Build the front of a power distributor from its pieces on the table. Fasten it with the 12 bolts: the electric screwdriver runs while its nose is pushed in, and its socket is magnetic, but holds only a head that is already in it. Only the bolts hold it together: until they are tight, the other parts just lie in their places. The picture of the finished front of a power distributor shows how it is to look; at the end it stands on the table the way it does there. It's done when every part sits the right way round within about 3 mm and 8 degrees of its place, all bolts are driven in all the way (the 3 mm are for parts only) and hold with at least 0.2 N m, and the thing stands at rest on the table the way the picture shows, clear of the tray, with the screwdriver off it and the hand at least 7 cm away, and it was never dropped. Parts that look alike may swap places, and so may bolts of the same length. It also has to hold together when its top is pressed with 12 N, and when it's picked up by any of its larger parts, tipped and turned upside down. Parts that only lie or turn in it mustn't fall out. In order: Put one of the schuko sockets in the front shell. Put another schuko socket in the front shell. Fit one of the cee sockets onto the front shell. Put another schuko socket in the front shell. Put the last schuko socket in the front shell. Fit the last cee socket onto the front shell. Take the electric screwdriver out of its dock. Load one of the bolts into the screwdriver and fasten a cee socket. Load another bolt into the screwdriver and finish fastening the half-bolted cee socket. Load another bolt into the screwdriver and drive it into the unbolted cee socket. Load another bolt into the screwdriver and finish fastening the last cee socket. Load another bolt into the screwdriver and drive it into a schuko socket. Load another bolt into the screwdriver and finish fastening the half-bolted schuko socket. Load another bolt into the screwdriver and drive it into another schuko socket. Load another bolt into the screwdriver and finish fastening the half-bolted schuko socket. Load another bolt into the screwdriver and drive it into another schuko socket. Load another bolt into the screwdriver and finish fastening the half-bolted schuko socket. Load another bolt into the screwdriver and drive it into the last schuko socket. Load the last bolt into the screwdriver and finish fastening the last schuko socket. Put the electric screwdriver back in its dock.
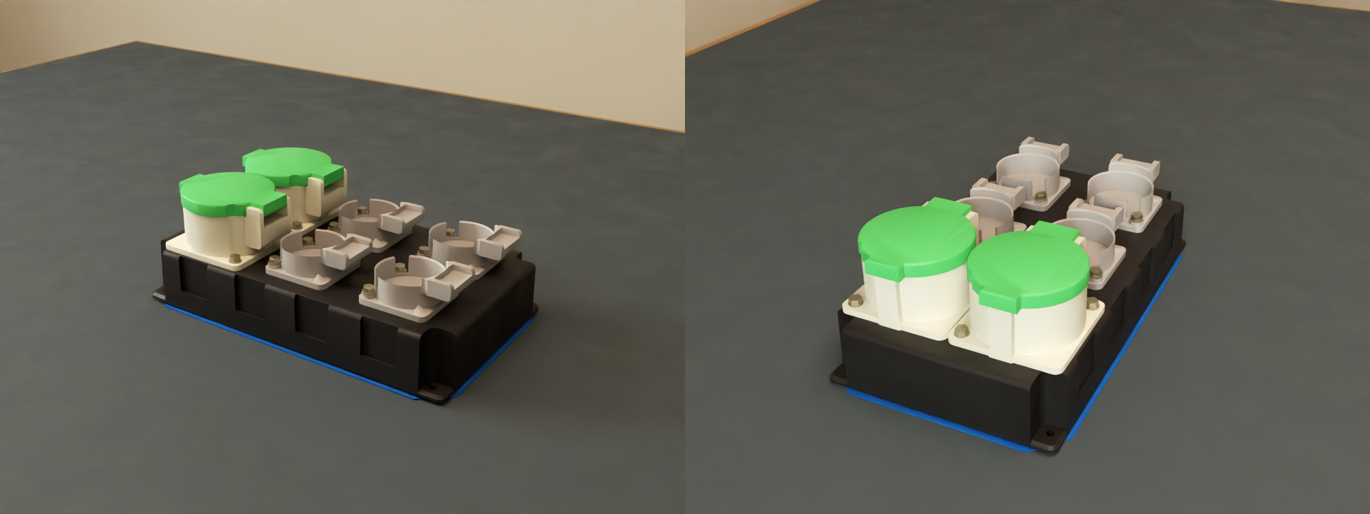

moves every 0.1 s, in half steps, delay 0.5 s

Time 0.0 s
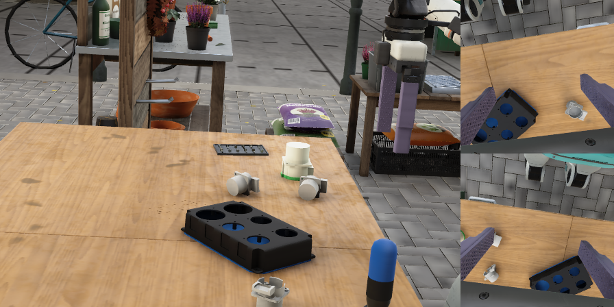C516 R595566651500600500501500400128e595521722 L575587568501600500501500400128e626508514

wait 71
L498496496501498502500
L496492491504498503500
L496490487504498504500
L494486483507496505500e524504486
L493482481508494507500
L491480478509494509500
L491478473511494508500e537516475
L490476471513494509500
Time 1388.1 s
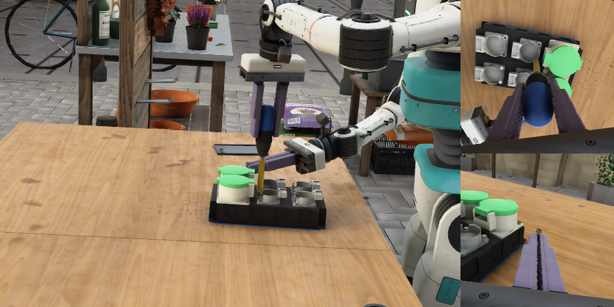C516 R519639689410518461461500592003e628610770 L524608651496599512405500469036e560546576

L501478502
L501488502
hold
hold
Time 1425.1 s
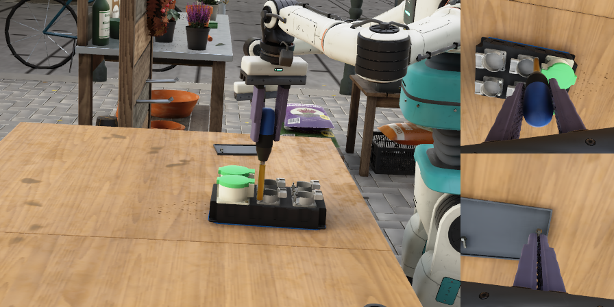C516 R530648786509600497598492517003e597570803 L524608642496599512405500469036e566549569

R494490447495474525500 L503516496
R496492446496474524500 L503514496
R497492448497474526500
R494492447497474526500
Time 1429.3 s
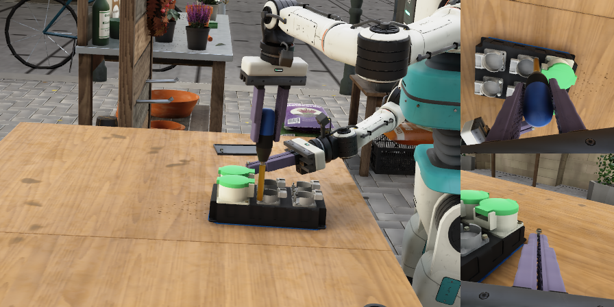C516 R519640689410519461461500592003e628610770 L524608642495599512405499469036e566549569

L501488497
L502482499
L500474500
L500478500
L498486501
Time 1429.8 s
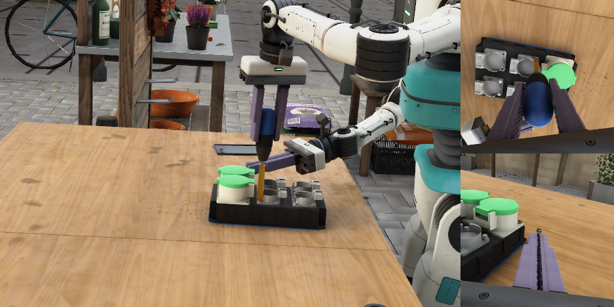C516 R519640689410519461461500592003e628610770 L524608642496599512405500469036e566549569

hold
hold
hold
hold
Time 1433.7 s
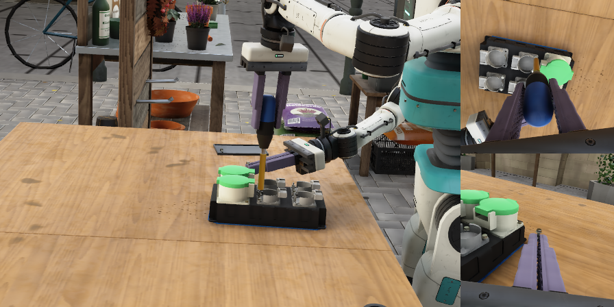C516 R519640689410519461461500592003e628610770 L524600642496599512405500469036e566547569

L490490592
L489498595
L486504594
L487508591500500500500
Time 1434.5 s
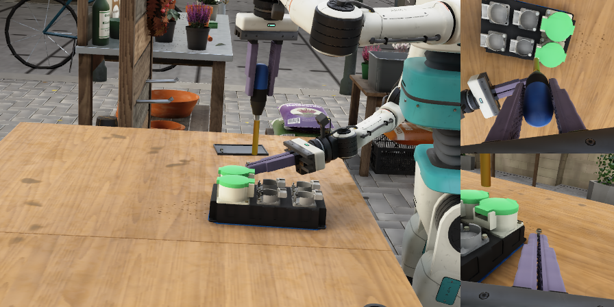C516 R519640689410519461461500592003e628610770 L520589670496599512405500469036e550542591

L496518520
L499510507
L500504500
hold
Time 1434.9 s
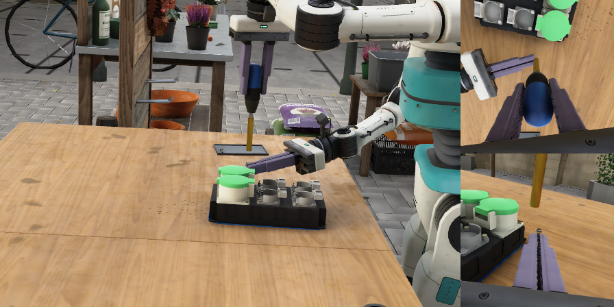C516 R519640689410519461461500592003e628610770 L518593688497599511405500469036e544543608

hold
hold
hold
hold
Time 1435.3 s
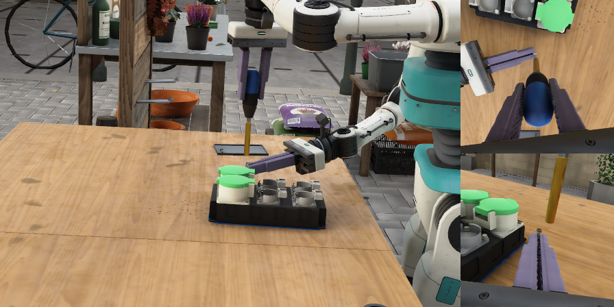C516 R519640689410519461461500592003e628610770 L517597692496599512405500469036e543544613

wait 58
L504504494500492500500
L507512483500478500500
L507514483499470498500
L505510491499468498500
R500498500 L501506497500466500500
L500506500500466500500
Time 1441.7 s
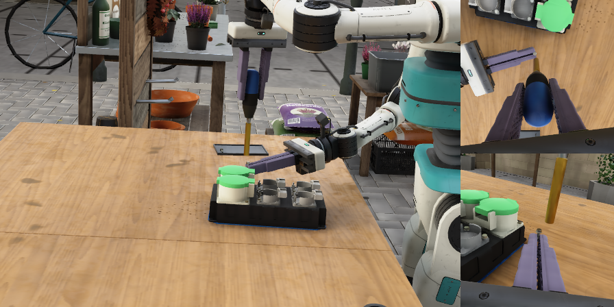C516 R519640689410519461461500592003e628610770 L517597691496599512405500469036e543544613

L500504500500492500500
L498504501500534500500
L500502500500562500500e500494496
R500496500 L502502499500570500500
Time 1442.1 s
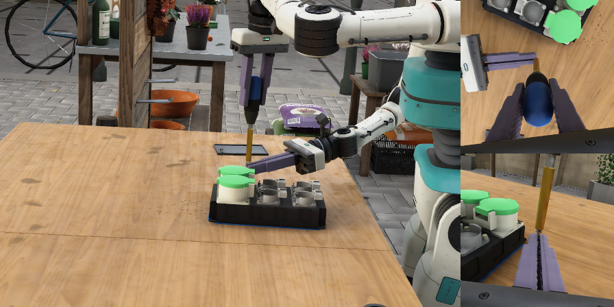C516 R519640689410519461461500592003e628610770 L518600688494599510414501448036e544546611

L502502499498570501500
L502502499500568500500
L502502499500568500500
L503502501498570501500
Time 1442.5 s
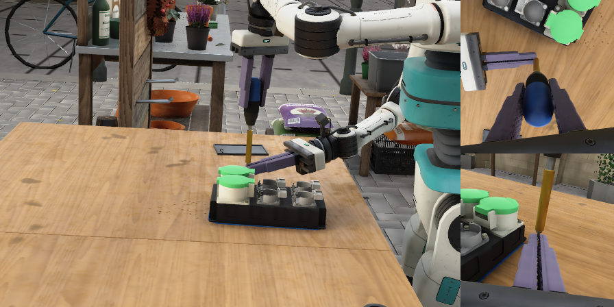C516 R519640689410519462461500592003e628610770 L518601689495599511411501455036e544547611

L503502501498570501500
L500502500500568500500
L499500498500532500500
L501498497500476500500e501494493
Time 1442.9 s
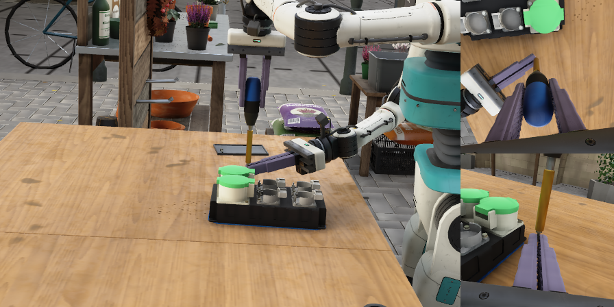C516 R519640689410519461461500592003e628610770 L518601689501599512400501505036e544546611

L501498497500442500500
L502498499497432499500
L501500502497430499500
L498500501499432498500
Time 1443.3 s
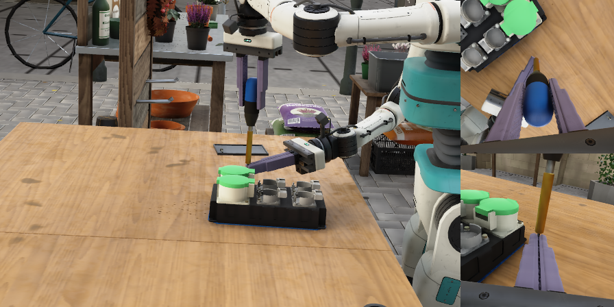C516 R519640689410519461460500592000e628610770 L518601689506599510414500552036e543546613

L499498498500432500500
L499498498500430500500e499496498
L499498498499430498500
L502498499499432498500
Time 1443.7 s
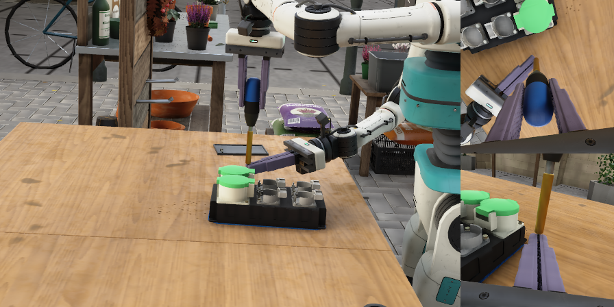C516 R519640688410519461460500592000e628610770 L518601689501599512401500512036e544546611

L503498501499432498500
L503498501499432498500
L502498499501466497500
L502500499501522497500
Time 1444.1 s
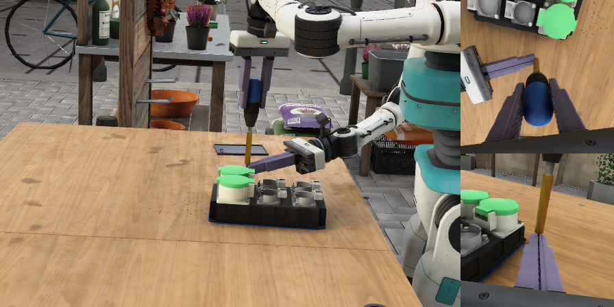C516 R519640689410519461461500592001e628610770 L518601689495599511408500461036e544546610

L502500499499558498500e501494493
L502502499499566498500
L502502499499564498500
L502502499499564498500
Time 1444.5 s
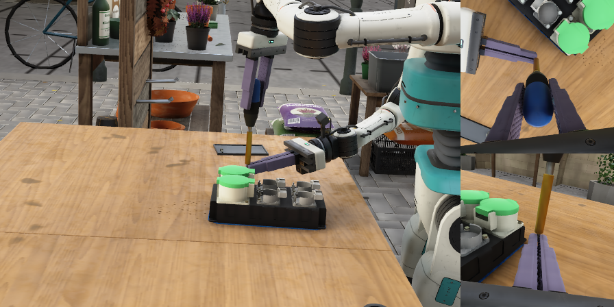C516 R519640689410519461461500592002e628611770 L518601688491599507436500423036e544547612

L502502499499548498500
L500500500500522500500
hold
hold
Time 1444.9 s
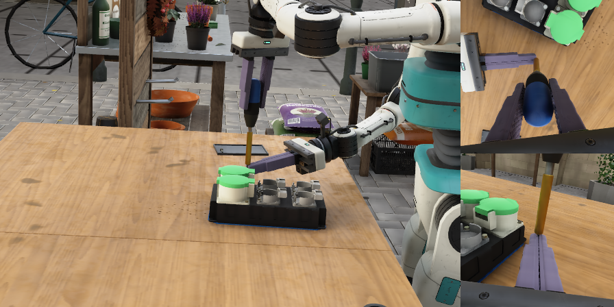C516 R519640689410519461461500592001e628610770 L518602689495599511411500454036e544546610

hold
hold
hold
hold
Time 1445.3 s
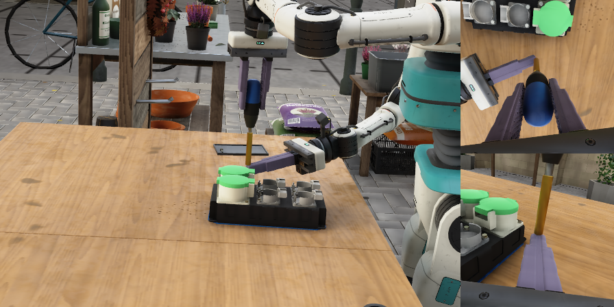C516 R519640689410519462461500592000e628610770 L518602689498599512402500480036e544547610

hold
hold
hold
hold
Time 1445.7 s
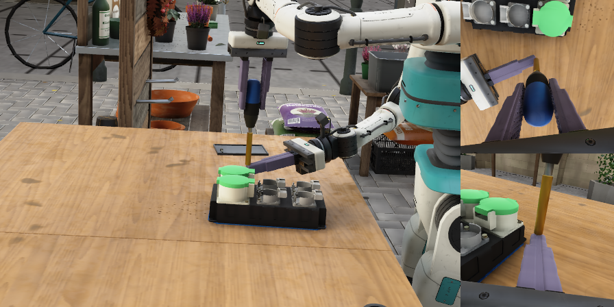C516 R519640689410519461461500592000e628610770 L518602689498599512402500480036e544547610

hold
hold
R499500498500500500514
R499500498500500500511
hold
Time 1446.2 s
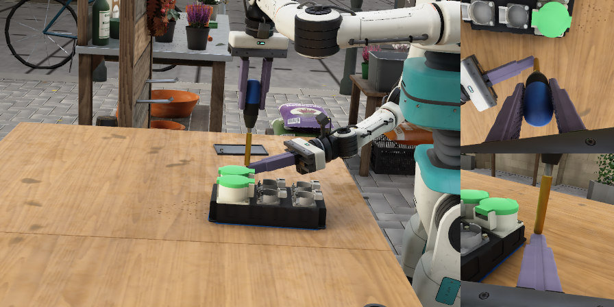C516 R519640689410519461461500592000e628610770 L518602689497599511402499480036e544546610

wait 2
R503498501 L503494501
R507498505 L504490498
R512500516496500496500 L507482488499498498500
R511498526492502488500 L515472472496496496500
R503494537488504481500 L528470453493496495500
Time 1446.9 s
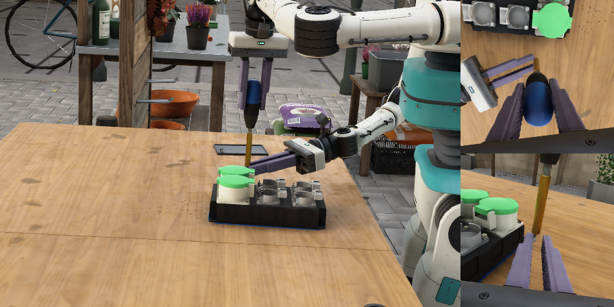C516 R519640689410519461461500592010e628610770 L518602689497599511402500480036e544546611

R494492543483504475505 L541472438490494494500e509480455
R490494547481504471500 L546478426488492490500
R490494547480506470500 L548484421488492488500
R490496547482508469500 L549494422488494490500e521484443
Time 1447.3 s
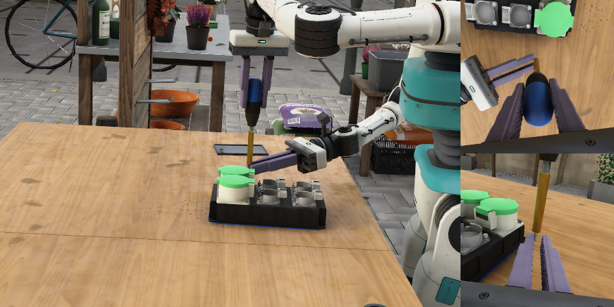C516 R520639690410520461461502592011e629610772 L519600688498599511402501479036e544546609

R490498547482508469497 L548504425489494492500e523478444
R488500548482508469500 L540514440491494491500
R488500548482510469500 L526526458492496493500
R489500550484512468507 L514534475496498496500
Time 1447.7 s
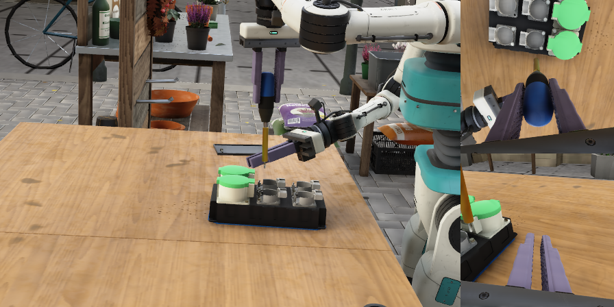C516 R520638699413531461465519592011e625604783 L527595675503600505403504475036e546543601

R489500550485512470500 L506532490
R488500548485514470500 L501524497
R490504547487514469500 L500514500
R491504549487514469500 L498506501
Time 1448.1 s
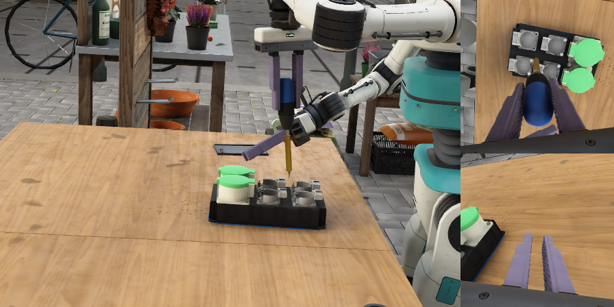C516 R517637709420545461478538590016e618594793 L537596660509600498405508470036e550540589

R491504549487516469500
R491504549489518470500
R491504549489518470500
R489506550489518470500
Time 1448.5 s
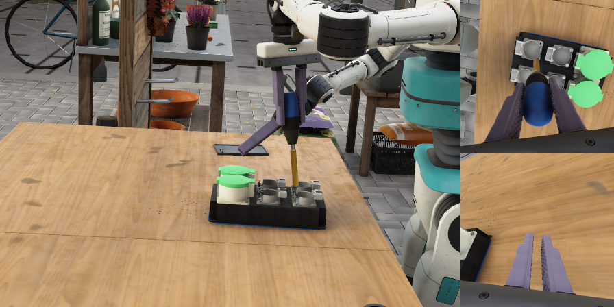C516 R515637720428558462497552585013e613584801 L539603656511599496405509469036e552543587

R489508550489520470500
R491508549492520470500
R494508550493522472500
R493508548493522472500
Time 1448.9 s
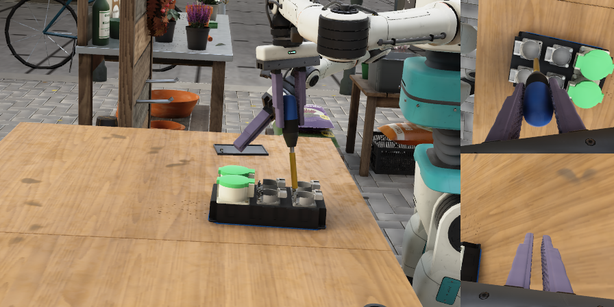C516 R513638731438570464520558579013e608575806 L539604656511599496406509469036e552544587

R491508549495522471500
R491510549497522470500
R491512549497524472500
R490514552497524472500
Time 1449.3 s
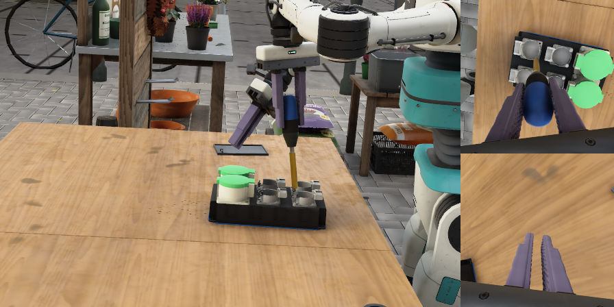C516 R510640742450580467544557570013e604570807 L539604656511599496406509469036e552544587

R490514552498524474500
R491512549500526473500
R494514550502526472500
R493516548504524476500
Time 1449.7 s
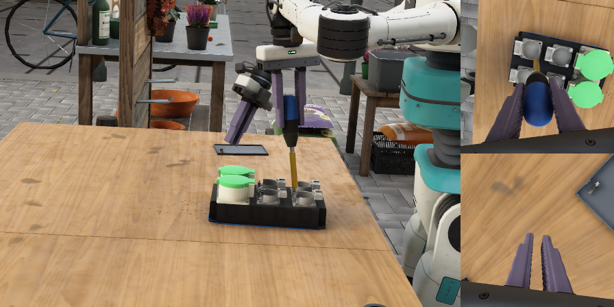C516 R508641753463588470566548558013e600569805 L539604656511599496406509469036e552544587

R493516544503522479500
R494512534503518483500
R497506521504512489500
R499504512502506495500
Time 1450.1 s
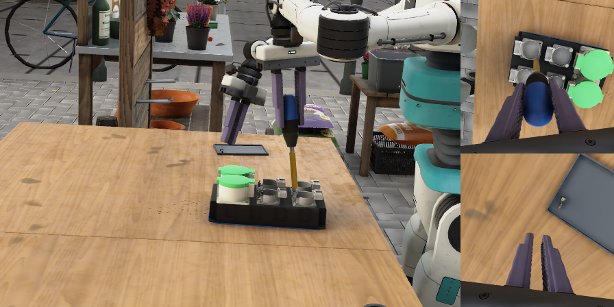C516 R506645764476594474584533543013e593568801 L539604656511599496406509469036e552544587

hold
hold
hold
hold
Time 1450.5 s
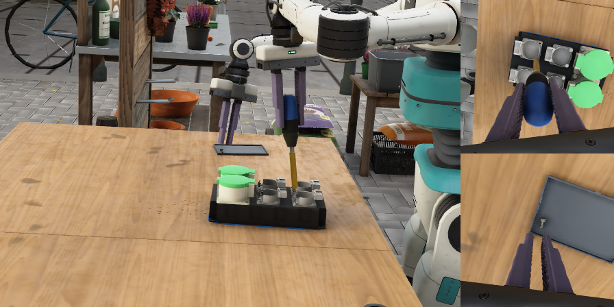C516 R505648773488597478594518529013e586567795 L539604656511599496406509469036e552544587

hold
hold
hold
hold
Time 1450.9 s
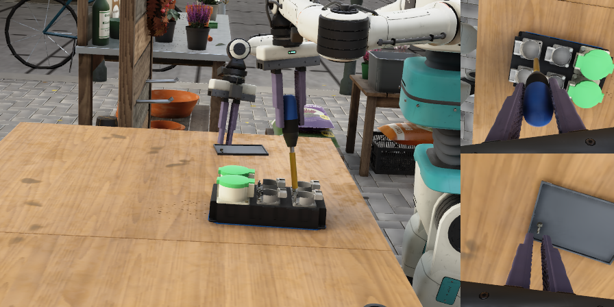C516 R505648775490597479595515526013e584567794 L539604656511599496406509469036e552544587

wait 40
R500504500502498499500 L500500500
R501510502 L499504498500498500500
R501516502500496500500 L499506498
R501522502500496500500 L500504500
R500522500
R498518501500498500500
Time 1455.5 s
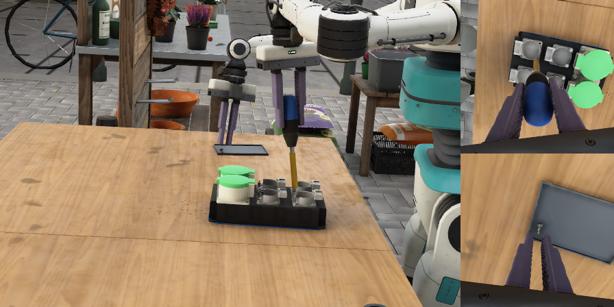C516 R505648775490597479595515526013e584567794 L539604656511599496406509469036e552544587

R498510501 L498504501
R500504500500500500487 L497504504
R500504500 L499504503501500502500
L500502500504500504500
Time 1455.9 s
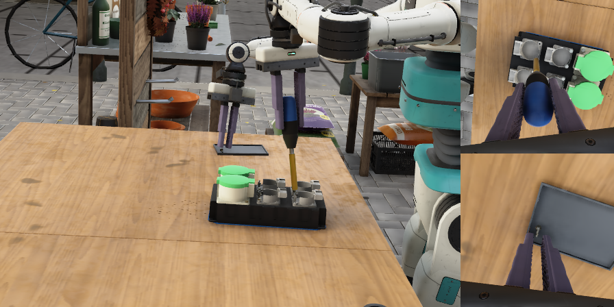C516 R505651775491597479595515529013e584568793 L538604656511599496406509468036e552544587

L507502492509500509500
L515500481516500514500
L522496476520502517500
L523496475520502517500
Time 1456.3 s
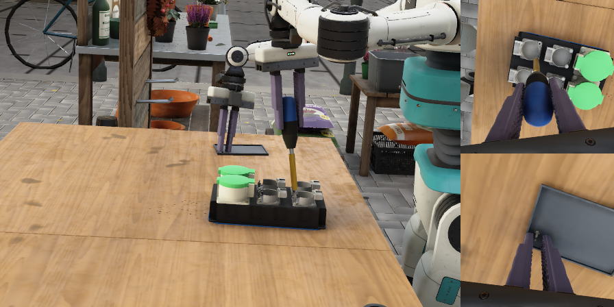C516 R505654775491597479594515529013e583569791 L538604656512599496406510468036e552544587

L516498483512500512500
hold
hold
hold
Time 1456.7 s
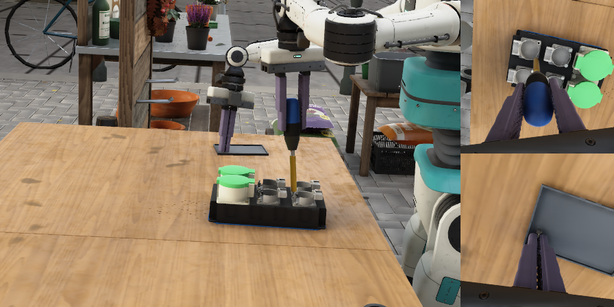C516 R505654775491597479594515529003e583569791 L540605654505600502405505468036e556545581

hold
hold
hold
L503500501
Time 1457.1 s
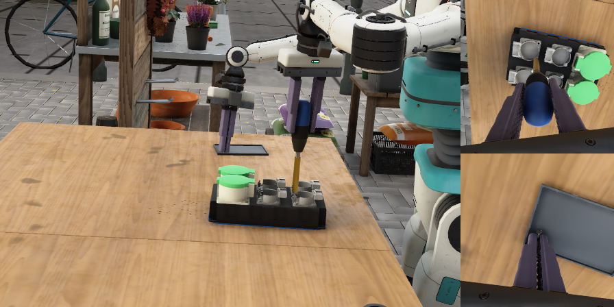C516 R505654775491597479594515529003e583569791 L544605651496599511405500469036e564545570

hold
hold
hold
hold
hold
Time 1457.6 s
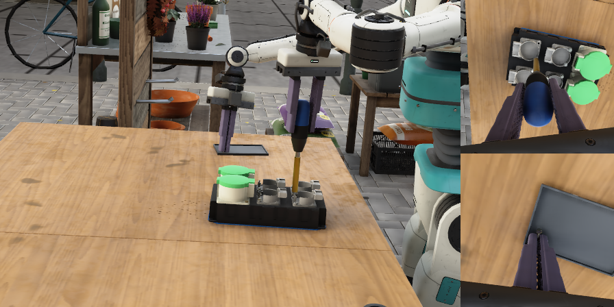C516 R505654775491597479594515529003e583569791 L543605651497599511405500469036e564545571

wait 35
L500500500
L500506500
L502510499
L504510498
L504512498
hold
hold
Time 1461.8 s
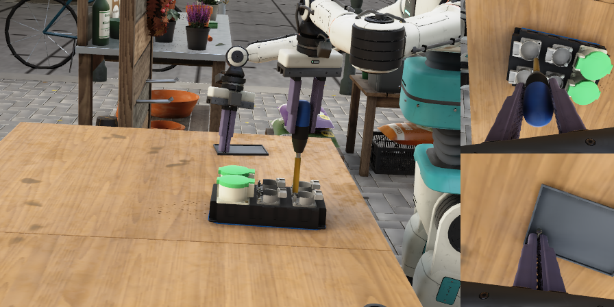C516 R505654775491597479594515529003e583569791 L544605651496599511405500469036e564545571

hold
hold
L502508499
L502512499
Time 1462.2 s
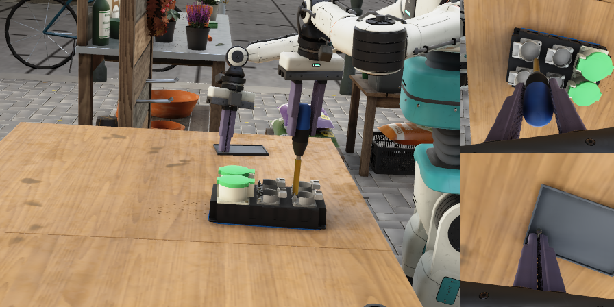C516 R505654775491597479594515529003e583569791 L544607651496599511405499469036e565546570

hold
L502510499
L502510499
L502512499
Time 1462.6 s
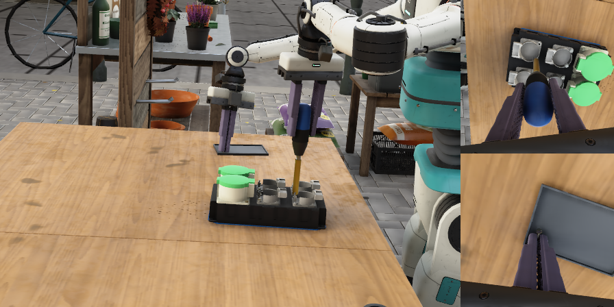C516 R505654775491597479594515529003e583569791 L544607651496599511405499469036e565546570

hold
hold
R503498501
R502490499 L502512499
